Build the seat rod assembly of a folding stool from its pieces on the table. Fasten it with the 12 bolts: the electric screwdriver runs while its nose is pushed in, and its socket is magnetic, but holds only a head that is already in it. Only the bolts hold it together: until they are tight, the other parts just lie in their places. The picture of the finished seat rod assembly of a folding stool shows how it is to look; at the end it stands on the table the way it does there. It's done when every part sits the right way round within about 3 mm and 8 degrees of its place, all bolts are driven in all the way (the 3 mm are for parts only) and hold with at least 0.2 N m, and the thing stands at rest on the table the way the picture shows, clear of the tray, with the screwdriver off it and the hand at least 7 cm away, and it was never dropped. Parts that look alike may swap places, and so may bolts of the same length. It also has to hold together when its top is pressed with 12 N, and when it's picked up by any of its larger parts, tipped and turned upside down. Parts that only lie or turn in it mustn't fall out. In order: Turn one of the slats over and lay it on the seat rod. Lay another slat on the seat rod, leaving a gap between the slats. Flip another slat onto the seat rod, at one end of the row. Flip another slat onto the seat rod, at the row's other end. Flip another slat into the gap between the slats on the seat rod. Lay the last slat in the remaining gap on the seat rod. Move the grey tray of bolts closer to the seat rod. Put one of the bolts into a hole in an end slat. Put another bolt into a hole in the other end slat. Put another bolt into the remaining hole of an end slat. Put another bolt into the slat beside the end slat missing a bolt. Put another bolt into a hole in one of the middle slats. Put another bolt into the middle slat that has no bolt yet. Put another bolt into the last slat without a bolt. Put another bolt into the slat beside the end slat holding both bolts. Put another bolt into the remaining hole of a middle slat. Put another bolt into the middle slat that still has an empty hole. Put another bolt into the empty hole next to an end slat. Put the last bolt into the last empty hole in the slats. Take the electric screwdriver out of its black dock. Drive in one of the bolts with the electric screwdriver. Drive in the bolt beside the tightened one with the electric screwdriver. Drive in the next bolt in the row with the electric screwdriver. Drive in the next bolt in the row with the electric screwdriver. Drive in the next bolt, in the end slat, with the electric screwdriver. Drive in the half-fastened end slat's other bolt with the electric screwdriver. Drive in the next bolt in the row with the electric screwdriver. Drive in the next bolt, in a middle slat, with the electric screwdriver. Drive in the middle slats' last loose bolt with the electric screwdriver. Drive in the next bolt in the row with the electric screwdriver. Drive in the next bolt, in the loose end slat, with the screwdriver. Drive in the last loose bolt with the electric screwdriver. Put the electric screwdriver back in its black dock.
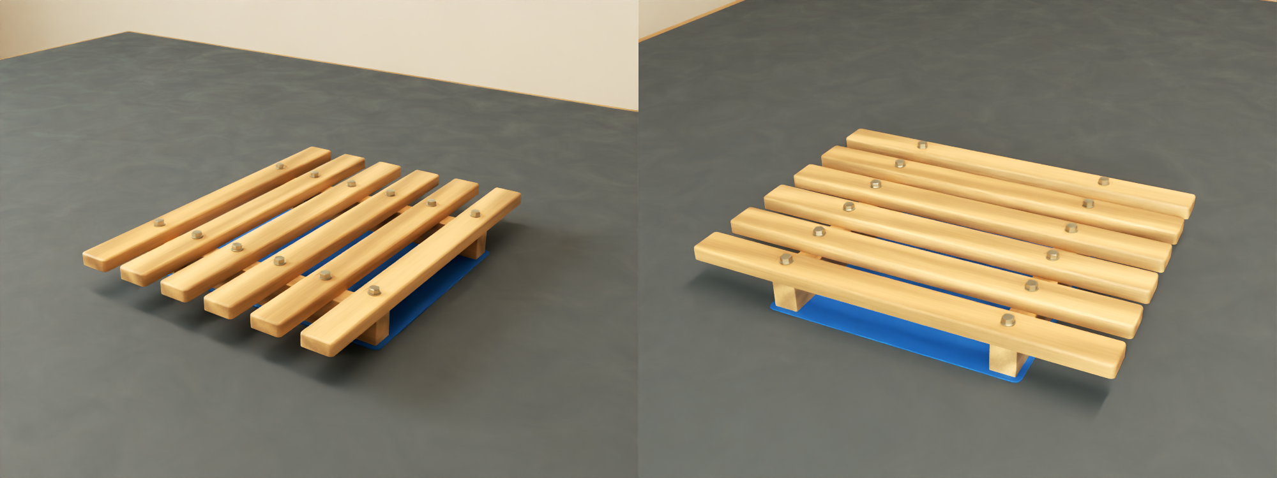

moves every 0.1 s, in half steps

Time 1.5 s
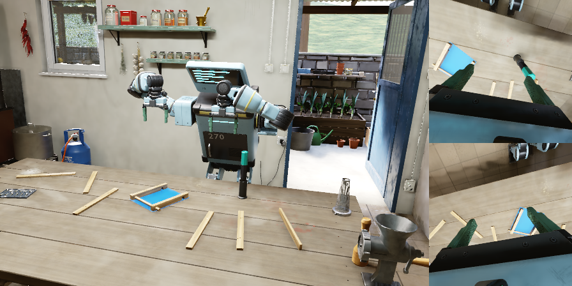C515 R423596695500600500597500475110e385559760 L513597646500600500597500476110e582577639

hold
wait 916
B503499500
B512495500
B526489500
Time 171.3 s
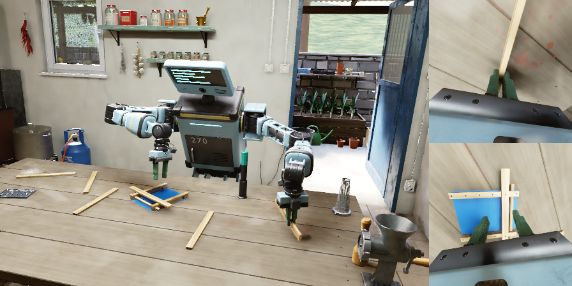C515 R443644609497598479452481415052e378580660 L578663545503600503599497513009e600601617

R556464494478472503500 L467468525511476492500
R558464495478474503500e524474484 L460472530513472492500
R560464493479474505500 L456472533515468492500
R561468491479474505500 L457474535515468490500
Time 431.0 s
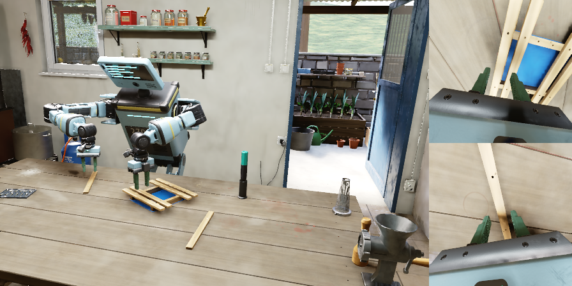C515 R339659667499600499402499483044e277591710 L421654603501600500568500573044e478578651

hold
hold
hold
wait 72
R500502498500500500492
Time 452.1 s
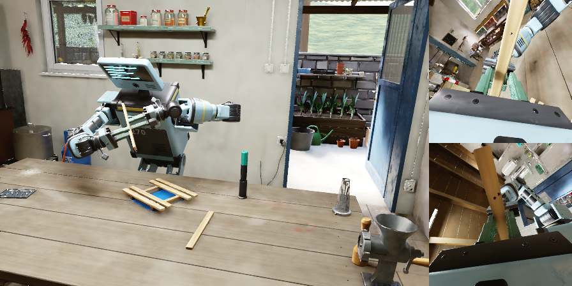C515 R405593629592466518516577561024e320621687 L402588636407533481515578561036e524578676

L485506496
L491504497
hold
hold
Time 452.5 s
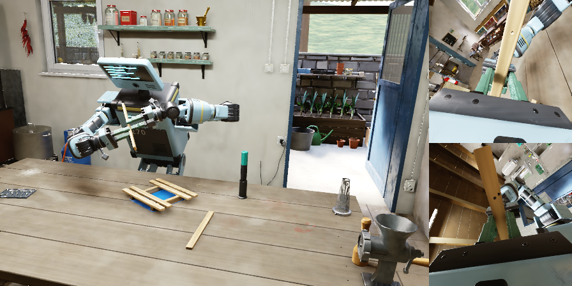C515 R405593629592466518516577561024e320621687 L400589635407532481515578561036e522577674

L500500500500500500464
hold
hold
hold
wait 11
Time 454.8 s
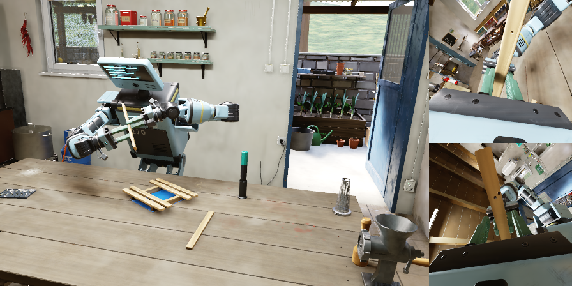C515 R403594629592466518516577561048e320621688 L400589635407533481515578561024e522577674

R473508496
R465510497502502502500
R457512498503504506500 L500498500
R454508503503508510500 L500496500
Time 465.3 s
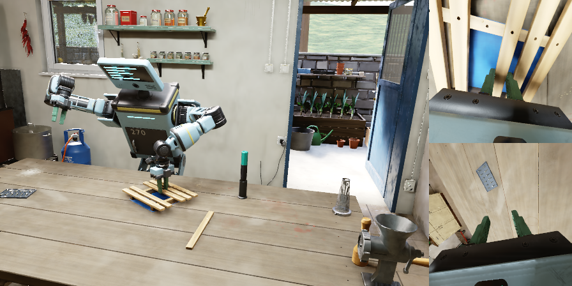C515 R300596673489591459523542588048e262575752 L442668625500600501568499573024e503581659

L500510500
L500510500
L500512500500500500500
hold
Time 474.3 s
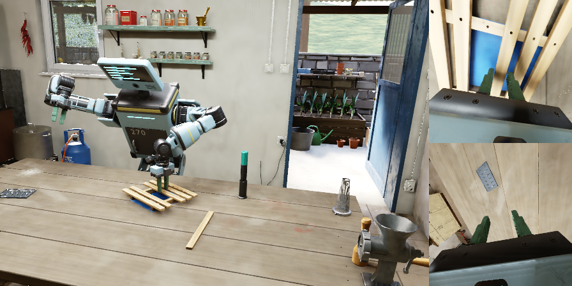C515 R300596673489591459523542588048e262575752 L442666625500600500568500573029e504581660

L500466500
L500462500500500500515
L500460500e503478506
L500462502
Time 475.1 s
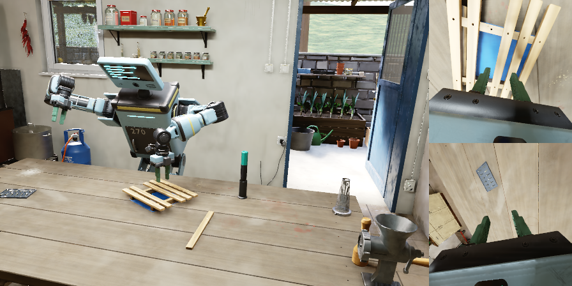C515 R300596673489591459523542588048e261574752 L442653625500600500568500573044e505575662

hold
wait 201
B501500500
B509498500
R500500500 B523494500
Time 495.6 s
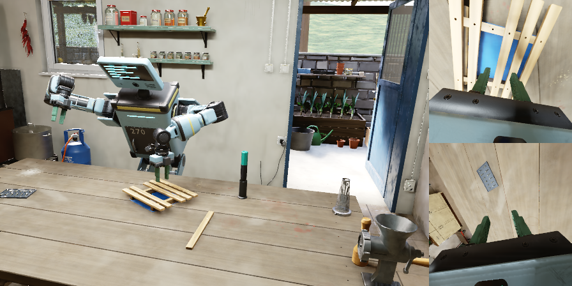C515 R299595672489590459523543588048e261574751 L441653623500600500568500573044e505575660

B537490500
B548487500
B553486500
B553486500
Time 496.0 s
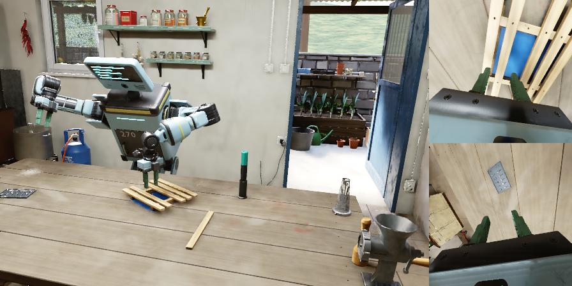C515 R288596651489591459523542588048e251574734 L430653603500600500568500573044e495575643

B547488500
B538490500
B525494500
B510497500
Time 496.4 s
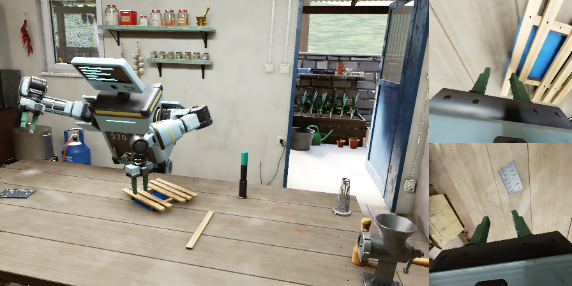C515 R280597637489591460523542588048e242574718 L422654589500600501568499573044e486575627

hold
hold
L500500502
hold
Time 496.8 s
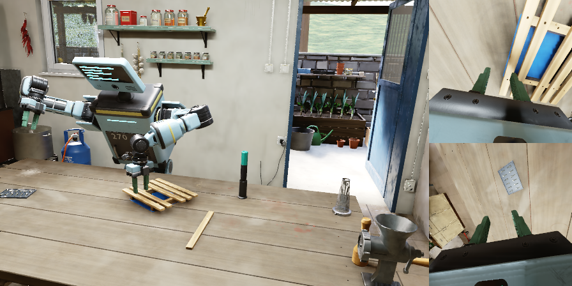C515 R281596639489591459523542588048e242574718 L423653591500600500568500573044e486575627

hold
hold
hold
hold
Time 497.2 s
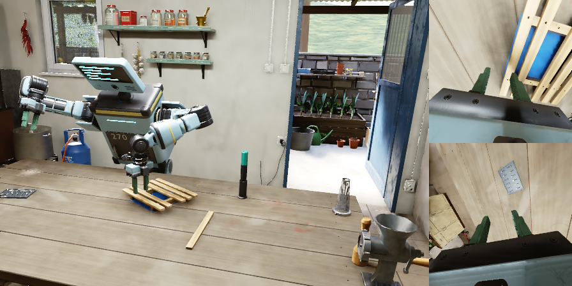C515 R281596638489591459523542588048e242574718 L423653590500600500568500573044e486575627

hold
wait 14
L500498500
L500494500
L500486500
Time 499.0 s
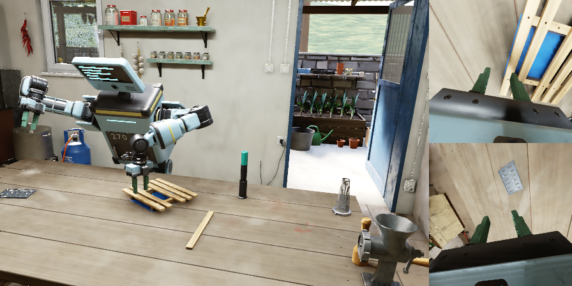C515 R281596638489591459523542588048e242574718 L422653590500600500568500573044e486575627

L500480502
L502476500500498500500
L506472497500496500500
L513472494500490500500
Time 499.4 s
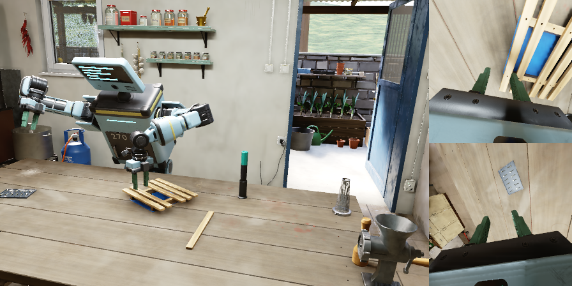C515 R281596638489591459523542588048e242574718 L423648590500600500567500574044e487573628

L519478491500484500500
L526484486500478500500
L533490479500472500500
L539496476500468500500
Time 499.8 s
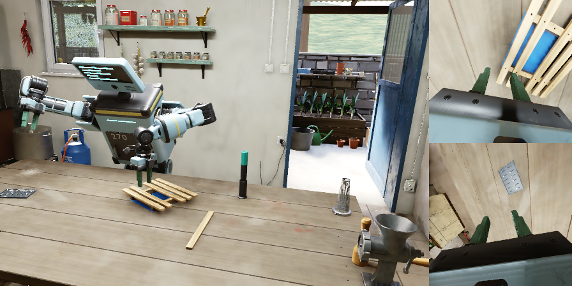C515 R281596638489591459523542588048e242574718 L429644587500600500554500584044e491572630

L539498476500466500500e511498508
L541500474500464500500
L543500473500464500500
L543500475500464498500
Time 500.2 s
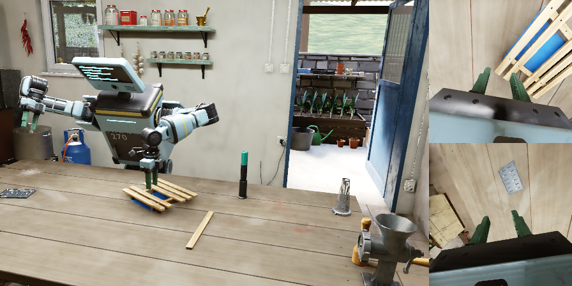C515 R281596638489591459523542588048e242574718 L438644581500600500529500596044e494573632

L543502475500464498500
L543504473500466500500
L543508473500466500500
L541508476500464500500e511518504
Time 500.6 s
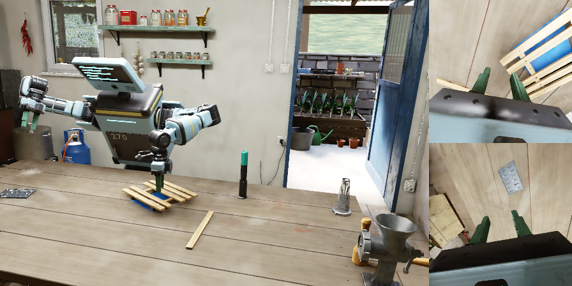C515 R281596638489591459523542588048e242574718 L447644576500600500502500600044e496574634

L541508478500464500500
L541508478500464500500
L541508476500464498500
L543512475500466498500
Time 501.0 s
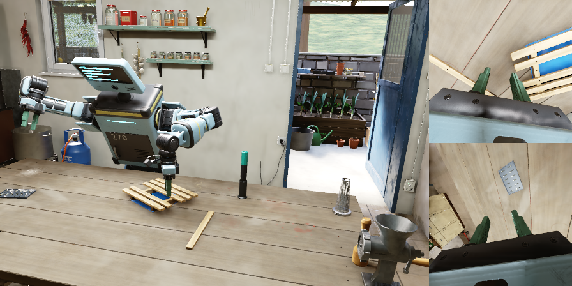C515 R281596638489591459523542588048e242574717 L457646571500600500474500597044e498577634

L541510476500466500500
L541508476498464500500
L543508473498464500500
L543512475500464500500
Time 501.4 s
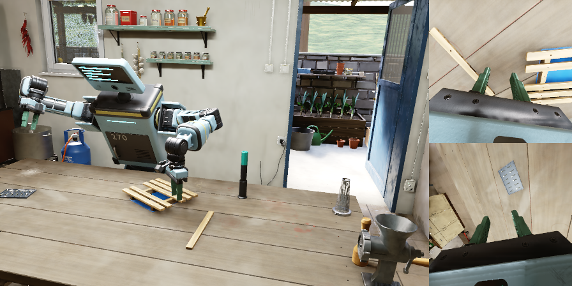C515 R281596638489591459523542588048e242574717 L466648565500600500449500586044e498579634

L541512476500464498500
L541512476500466498500
L541512476500466500500
L541512476500464500500
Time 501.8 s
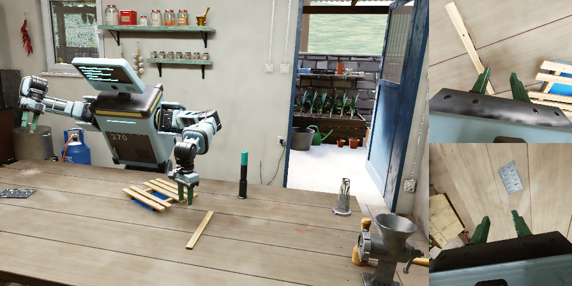C515 R281596638489591459523542588048e242574717 L476651560500600500428500569044e496582632

L539514476500464500500e486504488
L539514476500464500500
L541516476498466498500
L537520478500468498500
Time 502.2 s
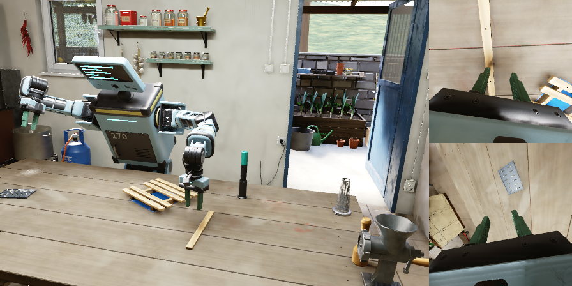C515 R281596638489591459523542588048e242573718 L484654555500600500411500546044e493584629

L532518481500472500500
L522518485500478500500
L518516487500484498500
L511512492498490498500
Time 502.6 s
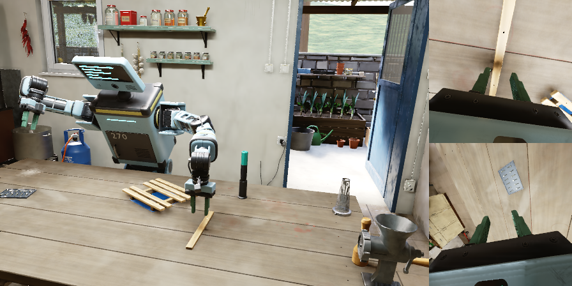C515 R281596638489591459523542588048e242573718 L490658551500600501405500530044e488588626

L505510495498494500500
hold
hold
hold
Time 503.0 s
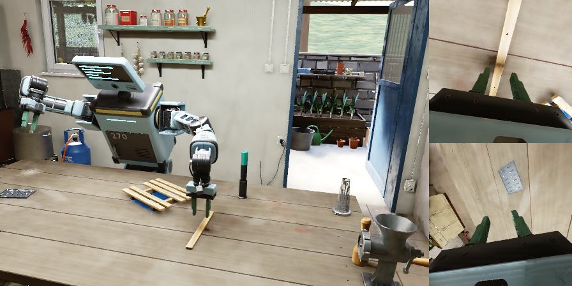C515 R281596638489591459523542588048e242573718 L491660550500600500404500527044e488589626

L500500500
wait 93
L500500500500500500492
L500506500
L502514502
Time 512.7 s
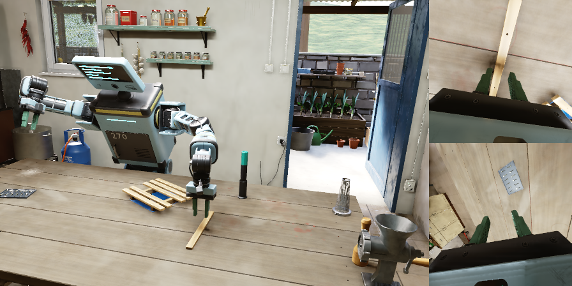C515 R281596638489591459523542588048e242573718 L491661550500600500404500527036e488589626

L502526502
L502538502
L502546502
L503544504
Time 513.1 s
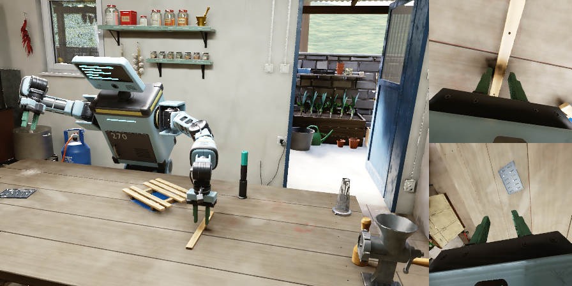C515 R281596638489591459523542588048e242573718 L491669551500600500404500527036e487593625

L502536502
L502530500
L500520500
L500512500
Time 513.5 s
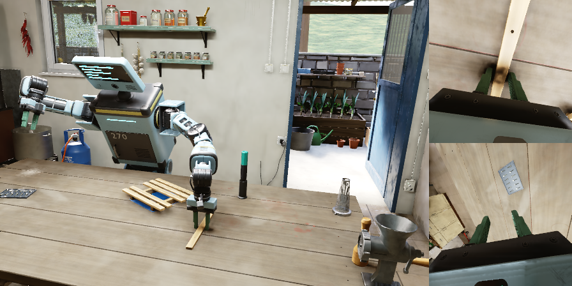C515 R281596638489591459523542588048e242573718 L492675551500600500404500527036e485597625

hold
L500502498
L500500498500500500464
hold
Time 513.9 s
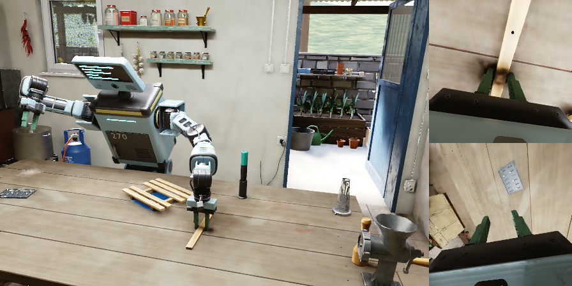C515 R281596638489591459523542588048e242573718 L492675551500600500404500527025e485598624

hold
hold
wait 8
L498498500
L498494502
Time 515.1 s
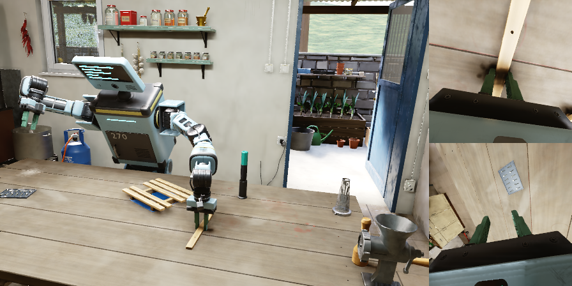C515 R281596638489591459523542588048e242573718 L491675551500600500404500528024e485598624

L500486502
L500480502
L497474505500498500500
L495468507502494500500
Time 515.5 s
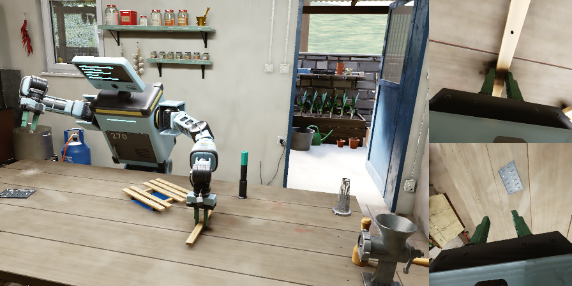C515 R281596638489591459523542588048e242573718 L491670552500600500403500526024e487595626

L486466516502490500500
L478466528500486500500
L467468539500482500500
L455472551500476500500
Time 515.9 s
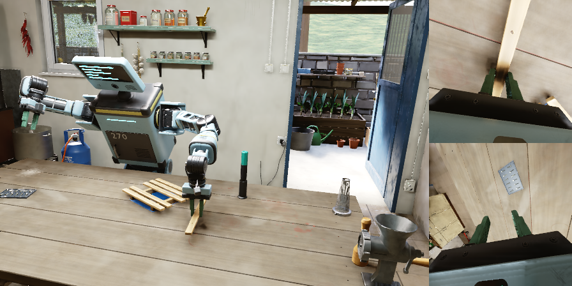C515 R281596638489591459523542588048e242573718 L485663559501600500401501514024e495587631

L448478560500472500500
L445480565502468502500
L442482569502466502500
L440486572500468500500
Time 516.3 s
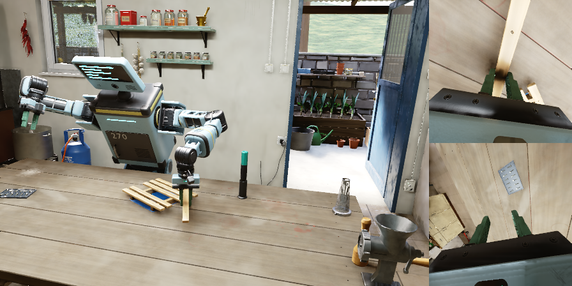C515 R281596638489591459523542588048e242574718 L472659573501600500401501490024e504583639

L440488574500468500500
L440488574502466502500e522506523
L440490572502466502500
L440494572502466500500
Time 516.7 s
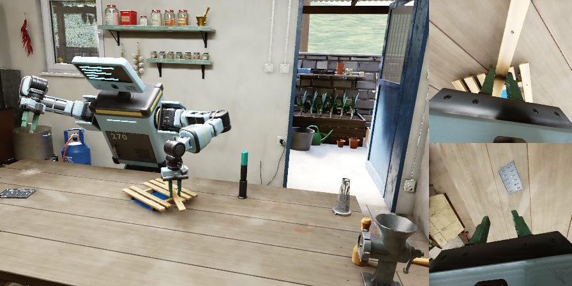C515 R281596638489591459523542588048e242574718 L459656590501600500406500465024e509583644

L439494568502466500500
L439496568500468500500
L439498568500468502500
L441502567502468502500
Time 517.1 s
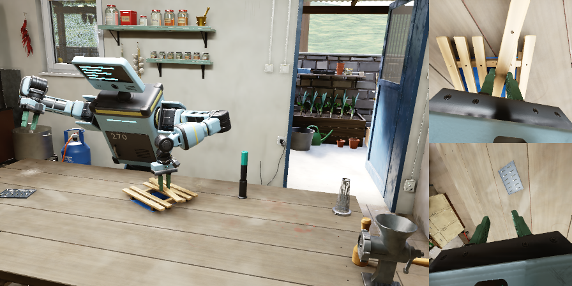C515 R281596638489591459523542588048e242574718 L446656605500600500418500443024e509583645

L447508563502470500500
L454514555500474500500
L464518544500480502500
L474520532500486502500e486498486
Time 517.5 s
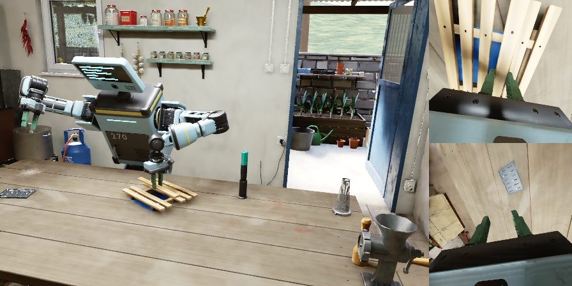C515 R281596638489591459523542588048e242574718 L436659616500600500430500429024e506583641

L485520518500490500500
L493520507
L498518502
L500510500
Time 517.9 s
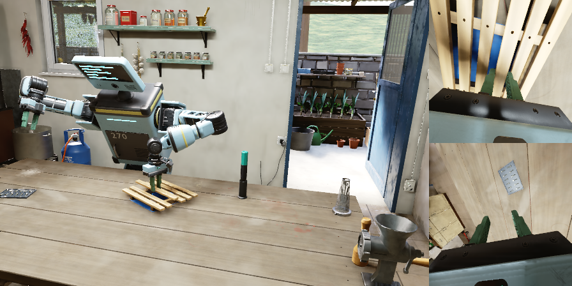C515 R281596638489591459523542588048e242573718 L435663618500600500432500427024e505584639

L502504500
hold
L500500500
hold
hold
L500500500
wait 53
L500506500
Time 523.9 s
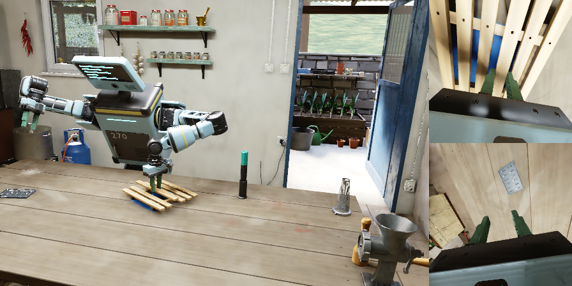C515 R281596638489591459523542588048e242573718 L435663618500600500432500427024e505584639

L500510502
L500516502
L500520502500500502500
L500518500
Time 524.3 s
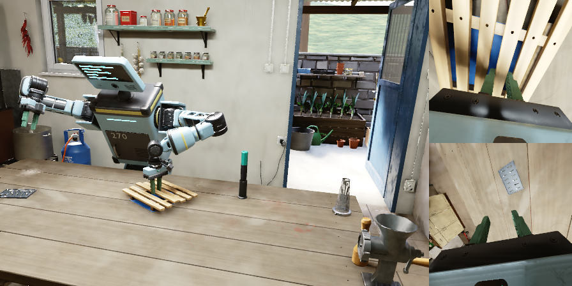C515 R281596638489591459523542588048e242573718 L435667618500600500432500427024e504585639

L500514500
L500510500
L500508500
L500510500
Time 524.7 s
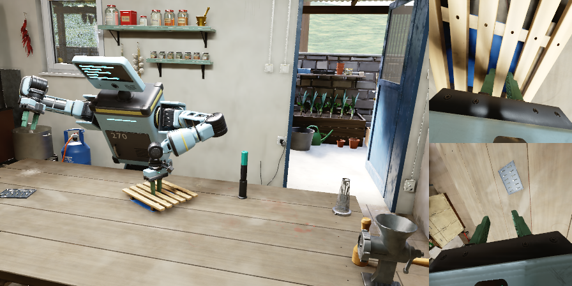C515 R281596638489591459523542588048e242573718 L435668618500600500432499427024e504586639

hold
hold
hold
hold
L500510500
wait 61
L500506500
L498502500500500500514
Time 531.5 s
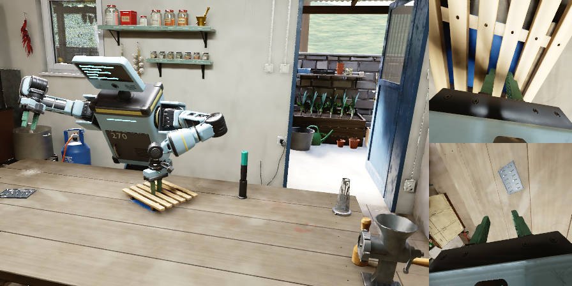C515 R281596638489591459523542588048e242573718 L435669618500600500432500427024e504586639

L498500500500500500505
hold
L500496500
L500492500
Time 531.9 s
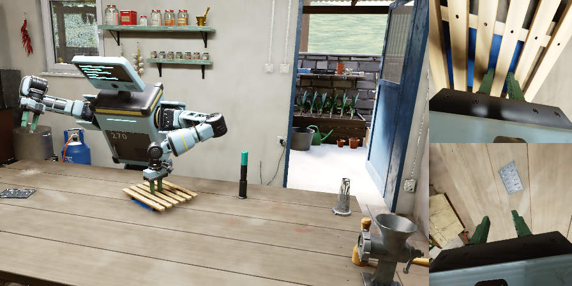C515 R281596638489591459523542588048e242573718 L435669618500600500432500427029e504586638

L500484500
L500474500
L500468500
L500464500500500500515
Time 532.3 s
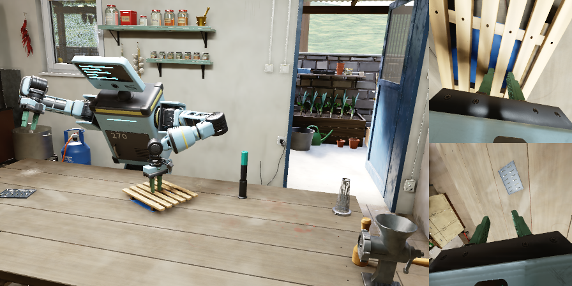C515 R281596638489591459523542588048e242573718 L435663618500600500432500427029e505585640

L500460500e505482507
L502460500
L502466500
L500476500
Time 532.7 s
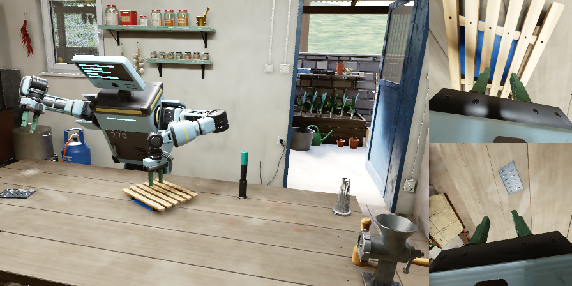C515 R281596638489591459523542588048e242573718 L435655618500600500432500427044e506582641

L500486500
hold
hold
hold
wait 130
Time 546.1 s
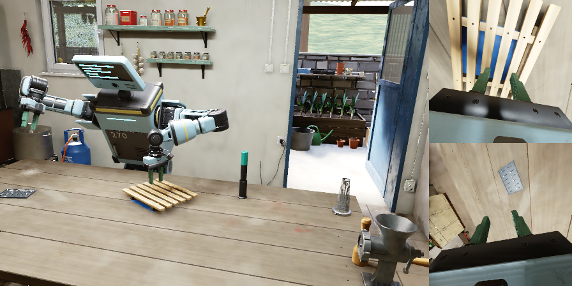C515 R281596638489591459523542588048e242573718 L435653618500600500432500427044e507581642

B499502500
B495508500
B491516500
B487523500
